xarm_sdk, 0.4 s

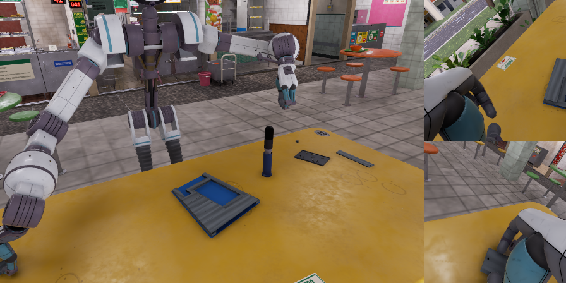R 669 -685 759, 9 -14 -99, -78 -62 1, 21, tips 24 29 133, 25 87 134, 9 56 79. L 644 361 1089, 0 1 -100, -94 34 1, 2, tips 24 -42 134, 26 -75 136, 9 -54 92. Base. Camera 1529 -368 1458, -83 38 -42, 43 90 -3
right.set_servo_cartesian([669.4, -684.6, 758.7, 179.2, -9.6, -51.4])
right.set_gripper_position(152)
right.move_thumb(24.3, 29.4, 133.0)
right.move_index(25.4, 86.5, 134.1)
right.move_middle(8.9, 55.6, 78.8)
left.set_servo_cartesian([643.5, 360.7, 1089.3, 179.7, 0.4, -109.9])
left.set_gripper_position(16)
left.move_thumb(24.1, -42.0, 133.5)
left.move_index(26.5, -75.1, 135.7)
left.move_middle(8.7, -54.2, 92.4)
base.move(0.0, 0.0, 0.0)

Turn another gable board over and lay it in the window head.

right.set_servo_cartesian([668.2, -684.6, 765.8, 179.1, -9.4, -51.5])
right.set_gripper_position(41)
right.move_thumb(25.1, 36.4, 131.0)
right.move_index(25.8, 81.1, 133.0)
right.move_middle(8.9, 56.0, 78.4)
left.set_servo_cartesian([643.8, 360.0, 1089.5, 179.5, 0.4, -109.8])
left.set_gripper_position(21)
left.move_thumb(23.9, -41.3, 133.6)
left.move_index(26.4, -74.3, 134.8)
base.move(0.0, -0.1, 0.0)
